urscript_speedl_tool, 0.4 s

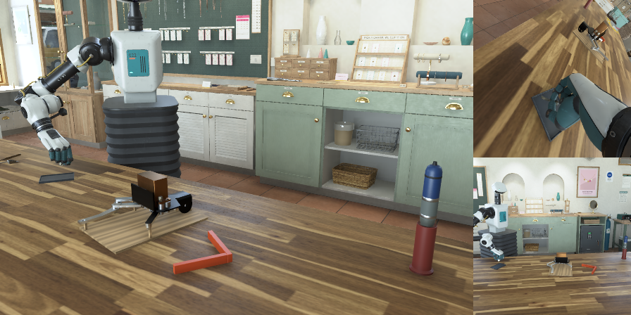R -627 431 1442, -3 99 10, 84 8 -53, 0, tips 18 39 105, 19 55 107, 7 44 65, -10 42 58, -22 41 53. Base. Camera 474, 0 27 96, 100 0 0

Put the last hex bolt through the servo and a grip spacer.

speedl(in_tool([-0.043, -0.035, -0.048, 0.26, -0.40, 0.48]), a=5)
rq_move(255)
set_thumb([0.000, 0.000, 0.000])
set_index([0.001, -0.002, -0.002])
set_middle([0.000, 0.003, -0.003])
set_ring([0.000, 0.002, -0.003])
set_little([0.000, 0.003, -0.001])
set_base([0.000, 0.000, 0.000])
